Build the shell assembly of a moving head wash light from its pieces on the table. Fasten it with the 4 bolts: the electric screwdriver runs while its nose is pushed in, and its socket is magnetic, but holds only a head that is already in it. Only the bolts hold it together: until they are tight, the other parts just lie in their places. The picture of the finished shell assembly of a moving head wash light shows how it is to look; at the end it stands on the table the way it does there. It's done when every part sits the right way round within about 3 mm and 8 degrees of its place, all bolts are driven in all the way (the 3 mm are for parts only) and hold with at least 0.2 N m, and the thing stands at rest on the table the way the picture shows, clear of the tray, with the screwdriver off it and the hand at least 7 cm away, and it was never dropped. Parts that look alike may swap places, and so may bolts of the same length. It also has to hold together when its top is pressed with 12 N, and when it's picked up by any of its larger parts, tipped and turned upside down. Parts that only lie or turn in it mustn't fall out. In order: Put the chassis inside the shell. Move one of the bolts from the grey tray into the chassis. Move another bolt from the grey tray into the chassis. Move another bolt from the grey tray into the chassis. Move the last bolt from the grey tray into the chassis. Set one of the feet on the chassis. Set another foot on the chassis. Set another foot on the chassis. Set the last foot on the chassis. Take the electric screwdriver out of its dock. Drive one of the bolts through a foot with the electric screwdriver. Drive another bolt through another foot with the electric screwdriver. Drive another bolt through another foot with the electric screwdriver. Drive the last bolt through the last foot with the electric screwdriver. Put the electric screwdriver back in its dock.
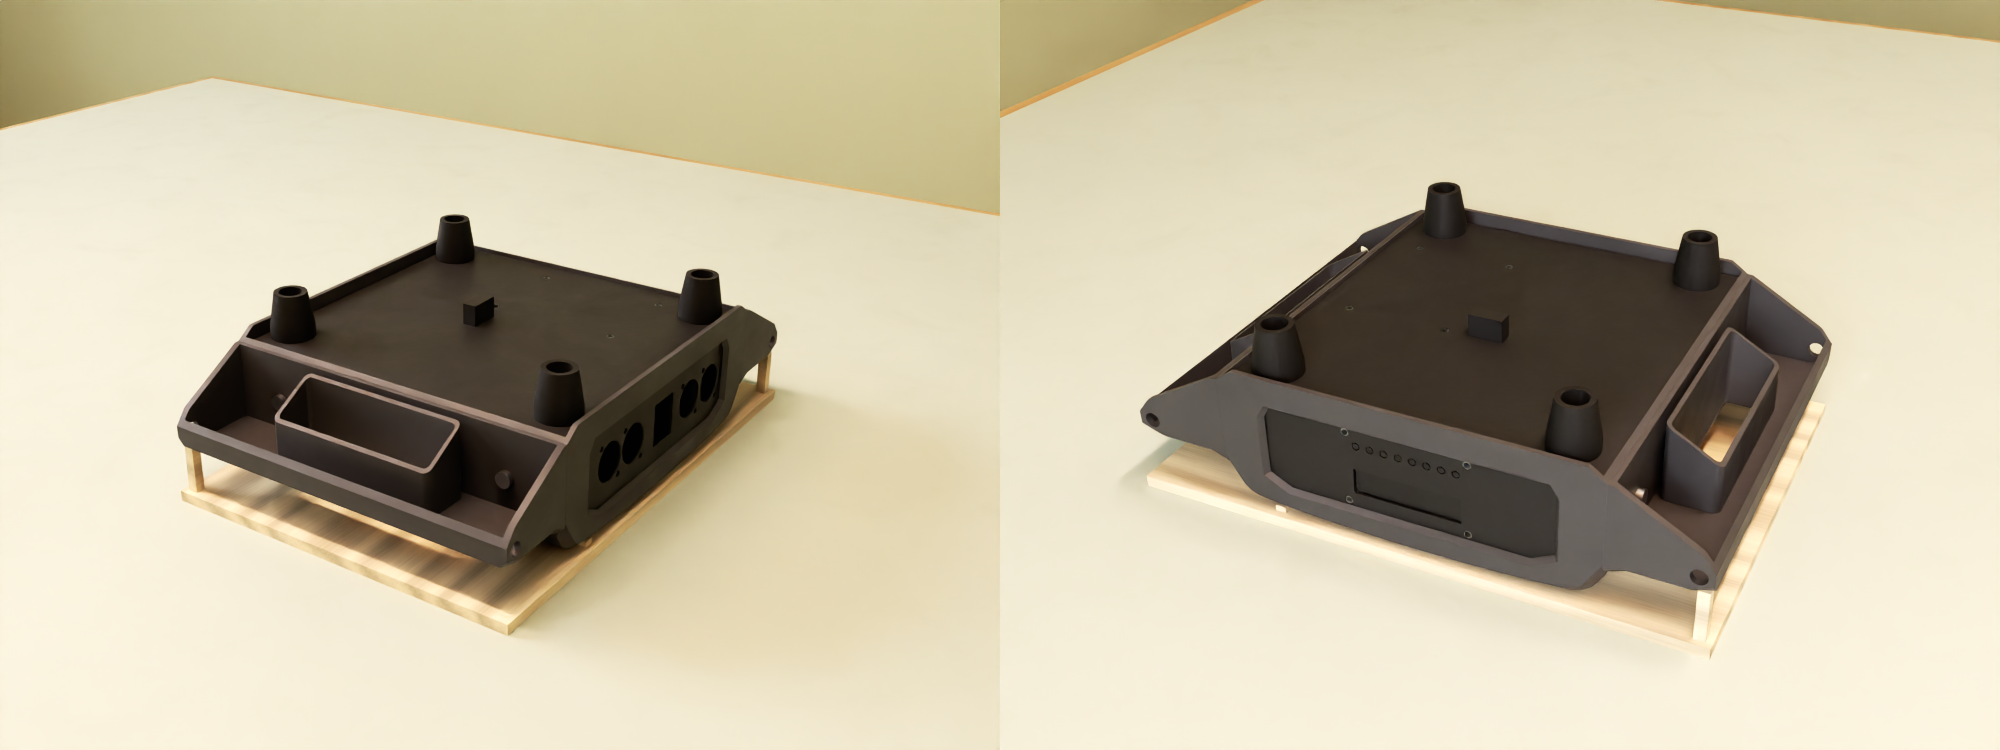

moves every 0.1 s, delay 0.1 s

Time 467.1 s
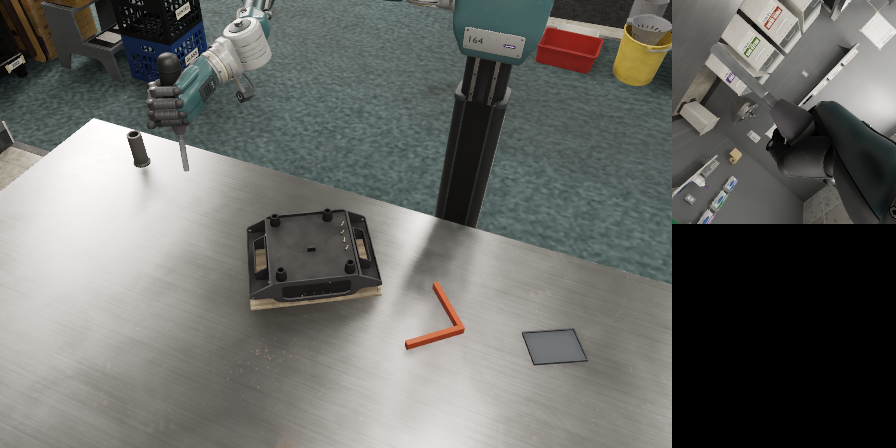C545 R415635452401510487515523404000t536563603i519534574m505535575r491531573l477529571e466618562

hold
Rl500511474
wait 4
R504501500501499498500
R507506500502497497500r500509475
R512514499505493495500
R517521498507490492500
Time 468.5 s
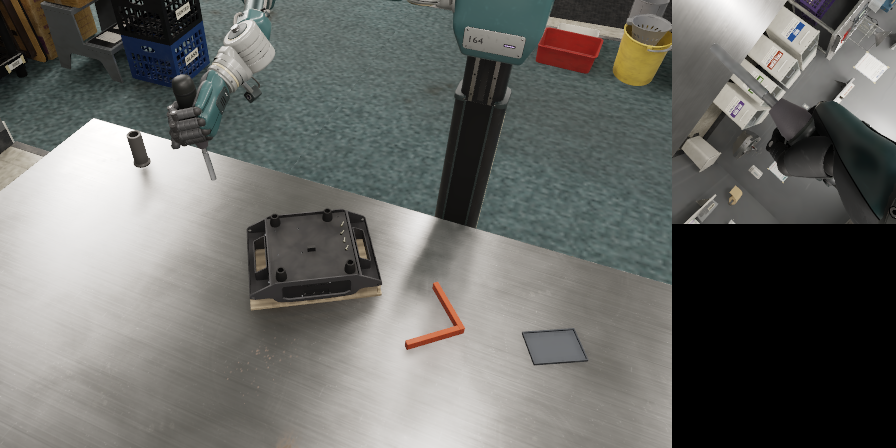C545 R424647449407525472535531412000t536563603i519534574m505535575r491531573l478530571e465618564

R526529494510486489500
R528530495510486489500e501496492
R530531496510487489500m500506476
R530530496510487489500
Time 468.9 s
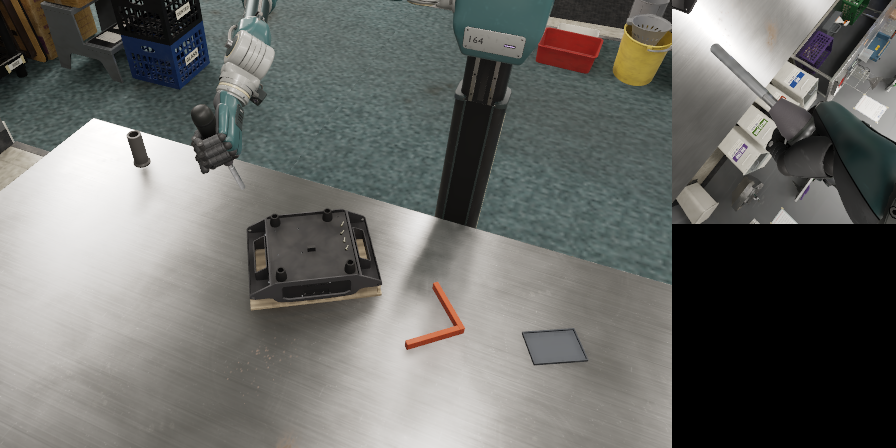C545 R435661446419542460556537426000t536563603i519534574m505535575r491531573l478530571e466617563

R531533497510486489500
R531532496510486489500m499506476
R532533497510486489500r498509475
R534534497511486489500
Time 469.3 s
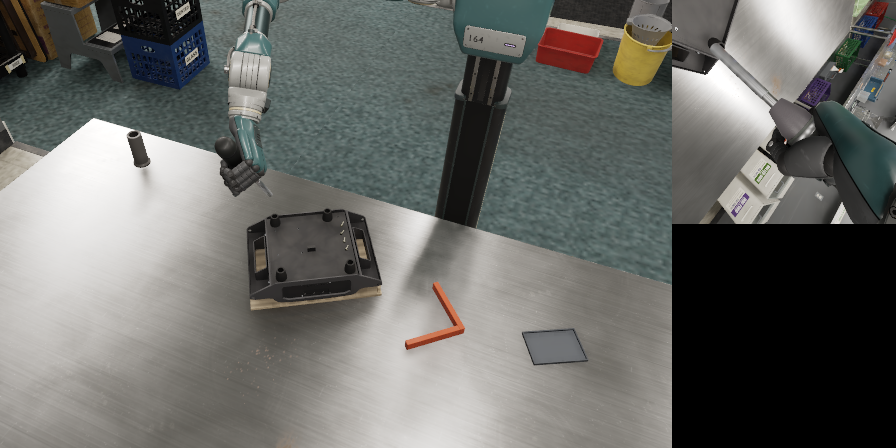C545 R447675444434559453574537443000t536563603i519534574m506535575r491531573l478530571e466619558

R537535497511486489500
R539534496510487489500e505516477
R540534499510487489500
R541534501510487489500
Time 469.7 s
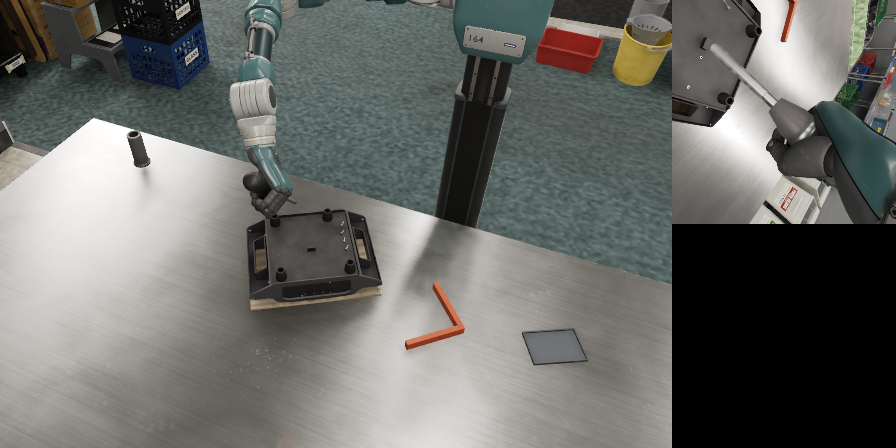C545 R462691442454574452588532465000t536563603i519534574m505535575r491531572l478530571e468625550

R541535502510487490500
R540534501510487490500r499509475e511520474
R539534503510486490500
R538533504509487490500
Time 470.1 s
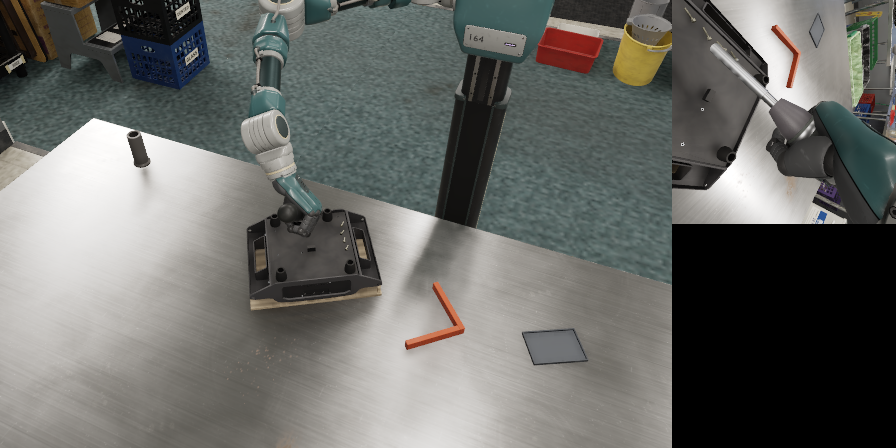C545 R479707443474586457597522486000t536563603i519534574m505535575r491531572l478530571e471633541

R531531505507490492500t499510493
R524528504506493495500
R514521502504496497500
R507513500e507508490
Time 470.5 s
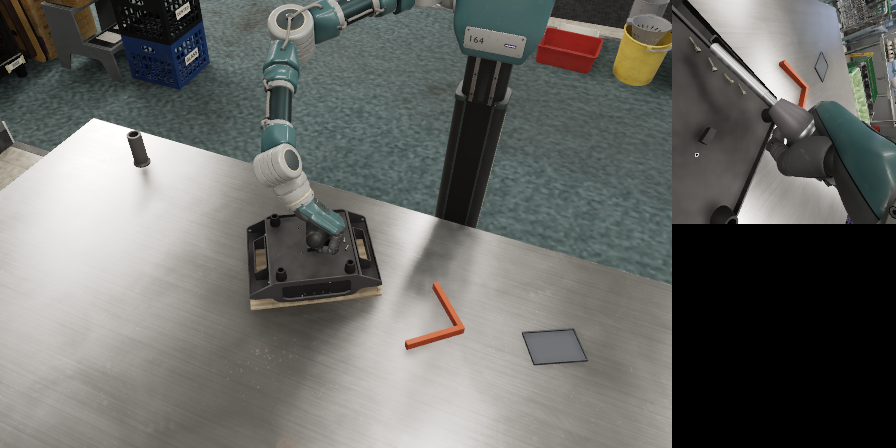C545 R492721444490593464599512503000t536563603i519534574m505535575r491530572l478529571e476642533

R502505501t498510494
hold
hold
hold
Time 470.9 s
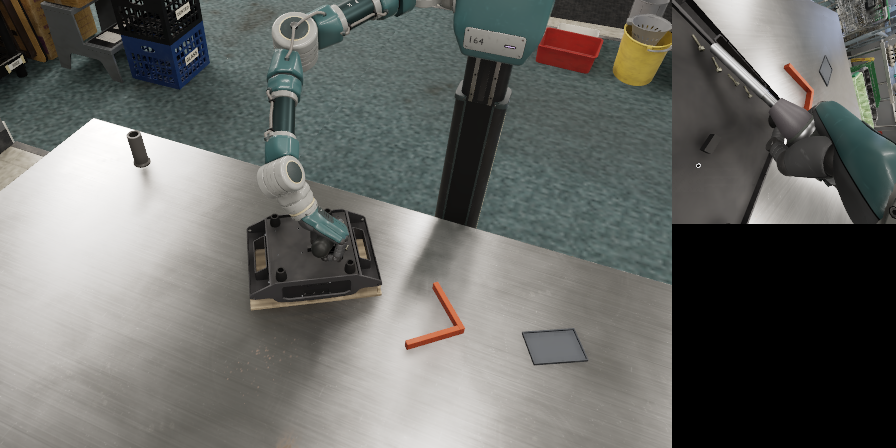C545 R494725444492593465599510505000t536563603i519534574m505535575r491530572l478529571e478644531

hold
hold
Rt497510494
hold
hold
R502498501500499501500
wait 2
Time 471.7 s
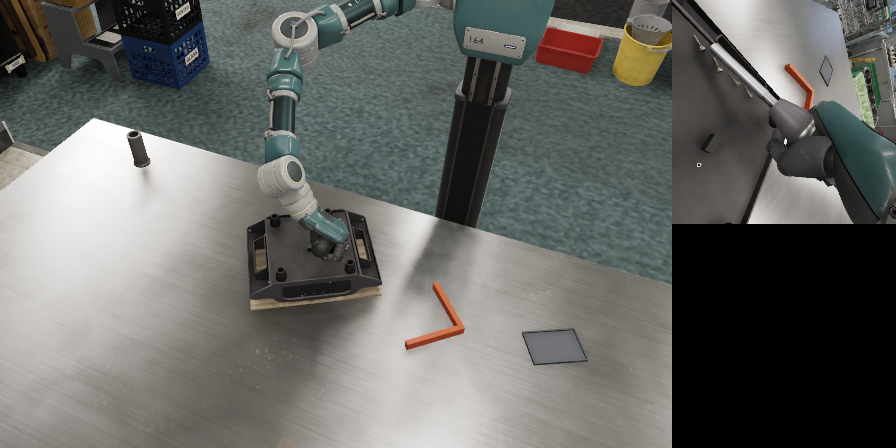C545 R494725444491593465599511505000t536563603i519534574m505535575r491530572l478529571e478644531

Rl499511474
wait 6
Rr500509475
hold
hold
hold
Rr499509475
hold
hold
hold
Rl500511474
Ri500508478
hold
hold
hold
hold
hold
R502502499t498511493
R502506498501500500500r498509475
R502509500
R503509502
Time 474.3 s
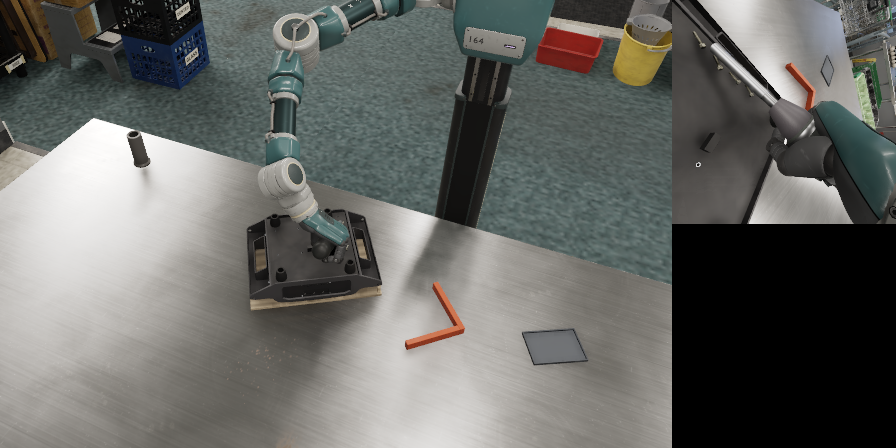C545 R494727444491593465599511505000t536563603i520534574m505535575r491530572l478529571e479646529

R503506503
R504503502l499511474
R503501502r499509475
R503501503
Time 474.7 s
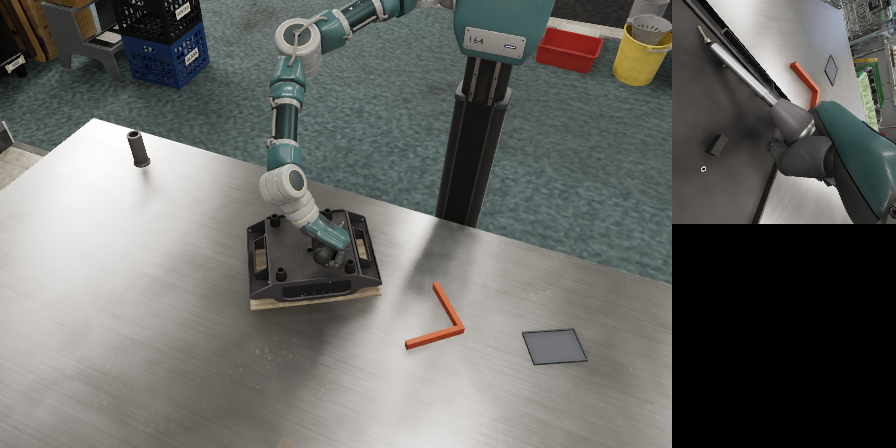C545 R495730444491593465599511505000t536563603i520534574m505535575r491530572l478529571e479647530

R502499503
R502498504
R503497506
R503497509499499500500
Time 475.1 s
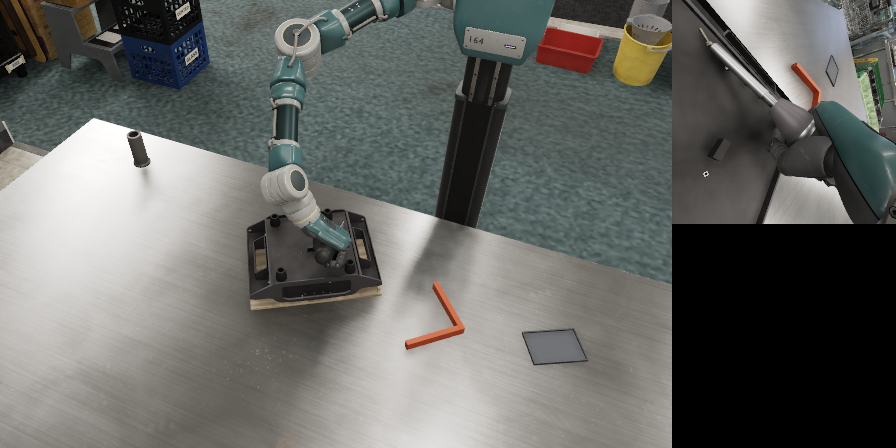C545 R495731445491593465599511505000t536563603i520534574m505535575r491530572l478529571e479648530

R503497510
R502498511i499508478
R503498510
R502499510
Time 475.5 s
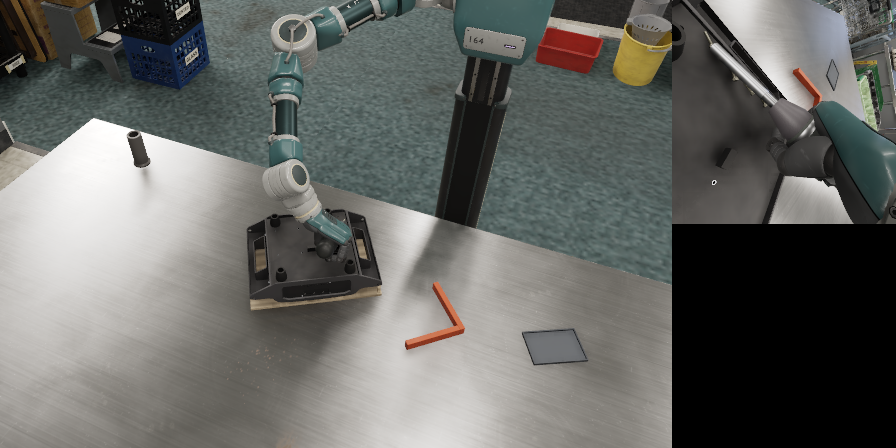C545 R496730449492593464599511506000t536563603i520534574m505535575r491530572l478529571e477647534

R503499509e497497505
R503499510l500511474
R503499510
R503499509
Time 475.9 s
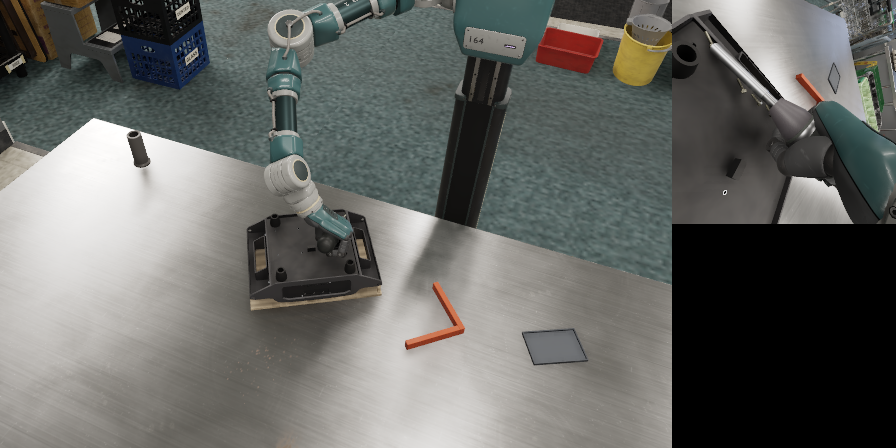C545 R496731452492593465599511506000t536563603i519534574m505535575r491530572l478529571e475646537

R502499507
R502499505
R501499503501502503500
R499499503501505507500
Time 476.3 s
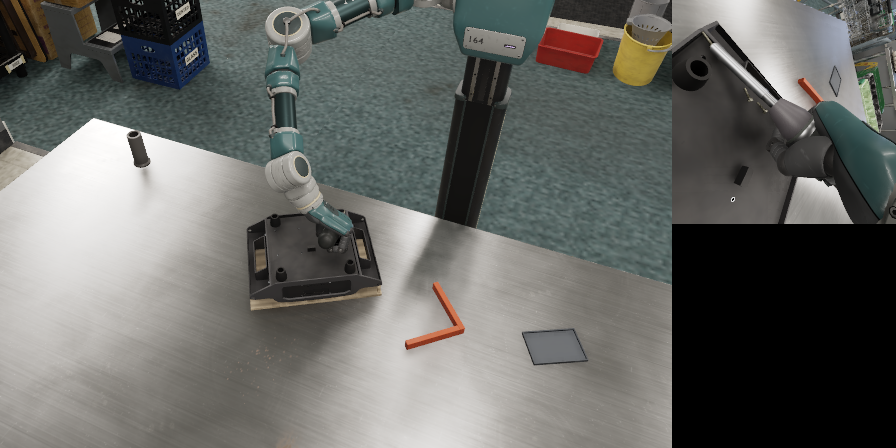C545 R496731455492593465599511506000t536563603i519534574m505535575r491530572l478529571e474645539

R497498503502507511500
R495497504502509515500e499480495
R495497504503510517500
R495496504503510518500
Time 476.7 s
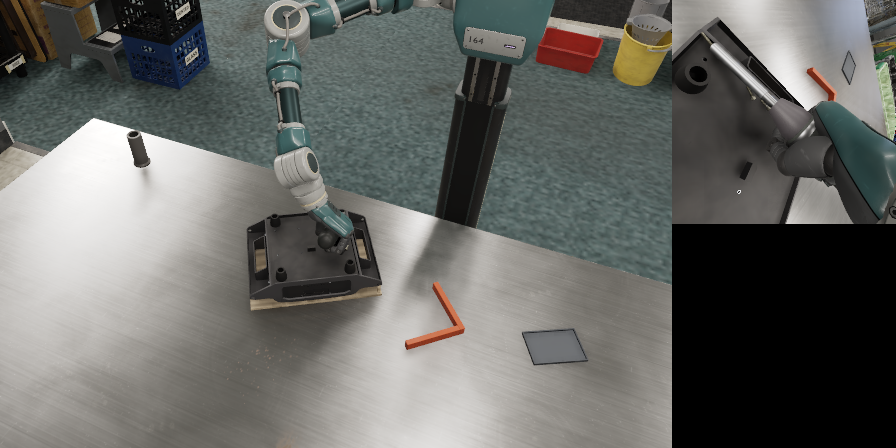C545 R494731456476592469597525499000t536563603i519534574m505535575r491530572l478529571e473640538

R495496504503510517500
R495496505504510517500l499511474
R495496505504510517500e507488485
R495495505504509518500e507496487
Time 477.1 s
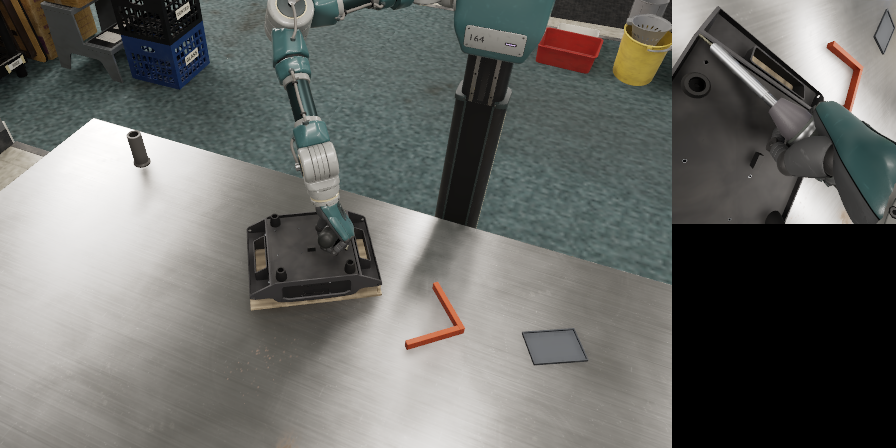C545 R490729457451584479587548487000t536564603i519534574m505535575r491530572l478529571e475631533

R496494505504509518500r500509475e507502488
R497494505504509518500t498510494
R498494505504510517500
R498494506504509517500e511505484
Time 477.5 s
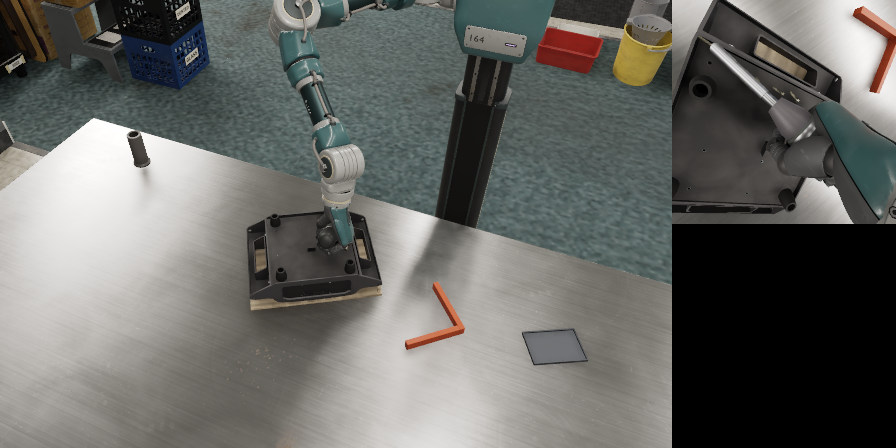C545 R487727459429570492570568480000t536564603i519534574m505535575r491530572l478529571e478630527

R498493506504509517500
R498493506504510517500r499509475
R499493506504509518500
R500493505504509518500i500508478e516510482
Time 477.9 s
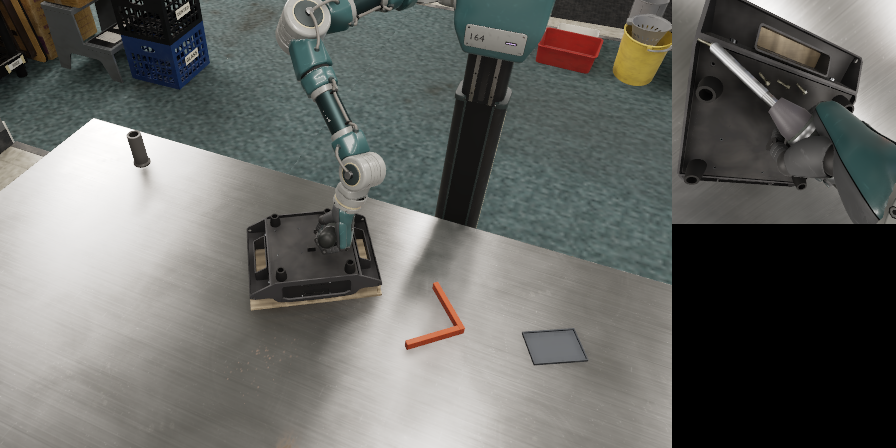C545 R485724462414551506548584475000t536563603i519534574m505535575r491530572l478529571e483631520

R500493505504509517500e514516485
R500493506504509516500
R501494505503507512500
R502496503502504508500
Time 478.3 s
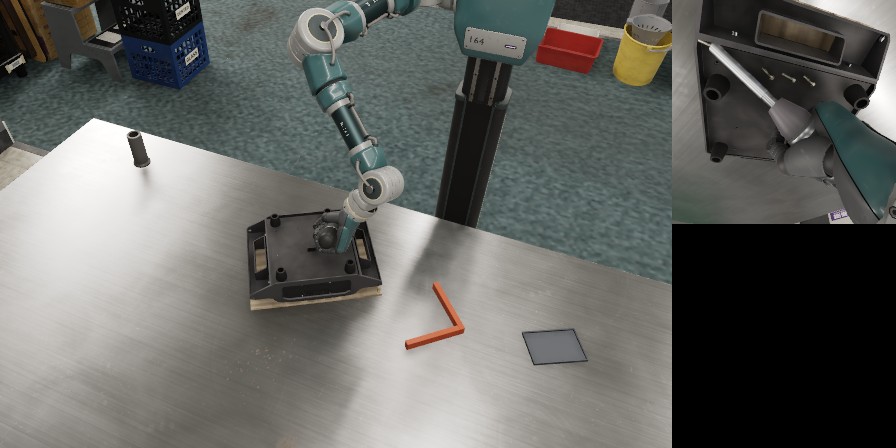C545 R483721464406529520523594475000t536563603i519534574m505534574r491530572l478529571e489635514

R501497501
R501497499
R501496497
R501495494
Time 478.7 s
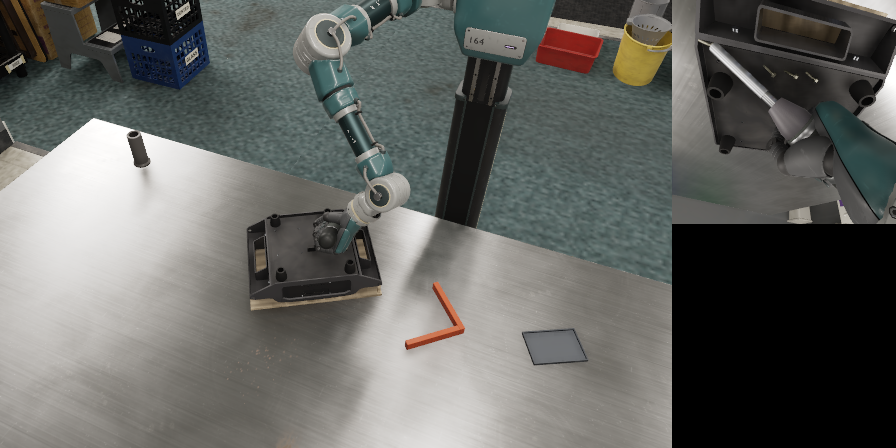C545 R483720464405521524515596476000t536563603i519534574m505534574r491530572l478529571e492636511

hold
R502497498
Rm500506476
Rt497511493r498509475
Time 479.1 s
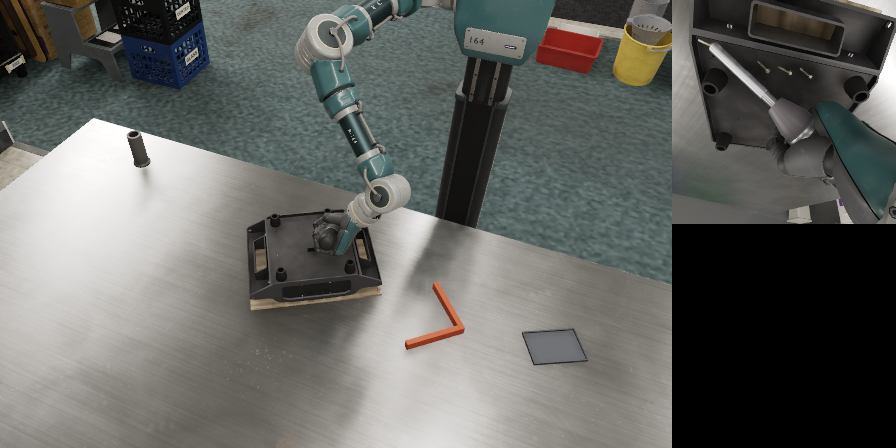C545 R483719462405521524515596476000t536563603i519534574m505534574r491530572l478529571e493636511

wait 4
Rt498511493
Rr499509475
Rl500512474
hold
hold
Ri501508478
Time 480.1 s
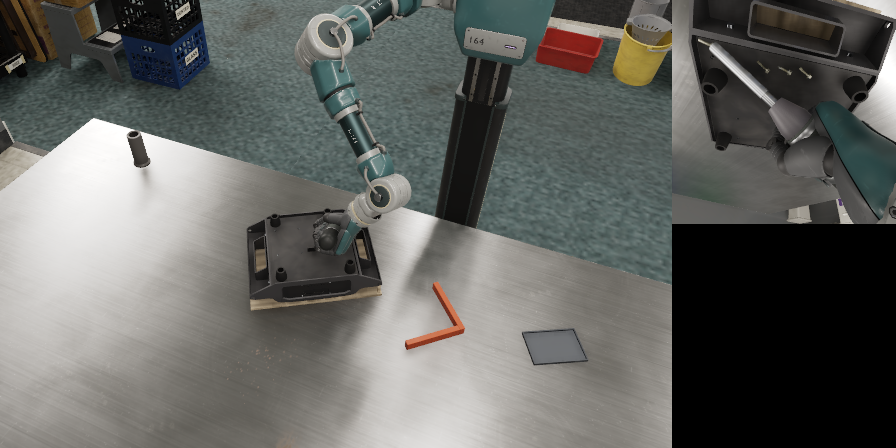C545 R483719462405521524515596476000t536564603i519534574m505534574r491530572l479529571e493636511

hold
Rl499511474
hold
hold
Ri500508478
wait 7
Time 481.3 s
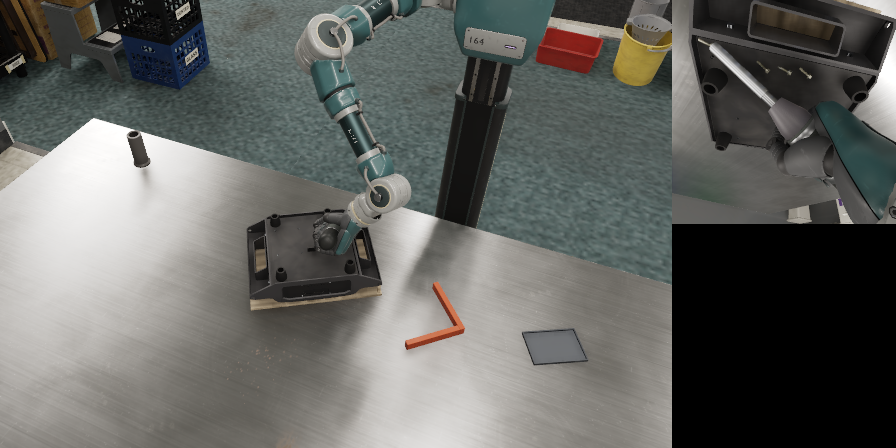C545 R483719462405521524515596476000t537564603i520534574m506534574r491530572l478529571e493636511

hold
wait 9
R501499501499501499500
R499499499i499508478l499511474
R498500498
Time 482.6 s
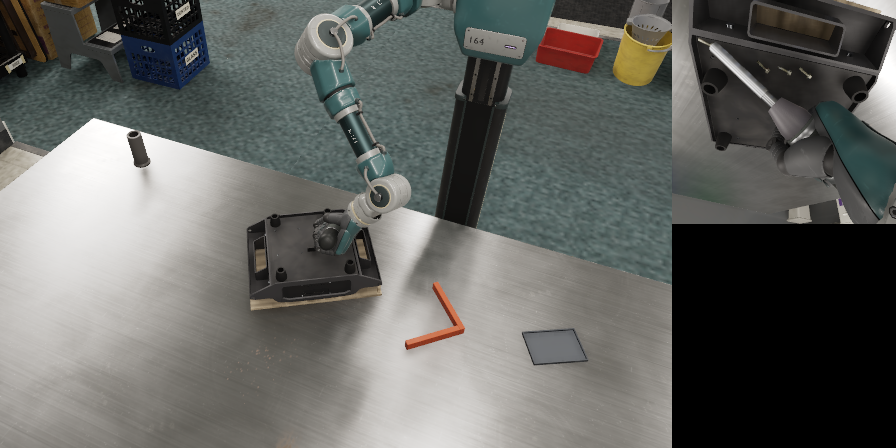C545 R483719462405521525515596476000t537564603i520534574m506534574r491530572l478529571e493636511

R499500499
R501501501499500499500
R502500502
R502500503i500508478r499509475
